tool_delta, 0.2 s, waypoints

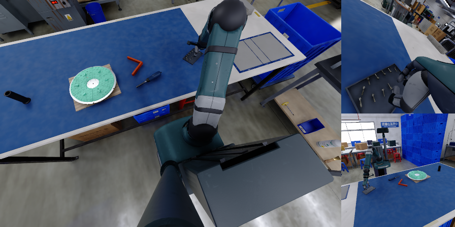R 191 650 745, -14 99 3, 32 1 95, 5, tips 18 32 106, 18 61 108, 6 44 74. Base. Camera 676, 0 93 36, 100 0 0

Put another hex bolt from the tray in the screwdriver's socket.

R507503515500500499499t500500499i500500500m500500499 B500500500
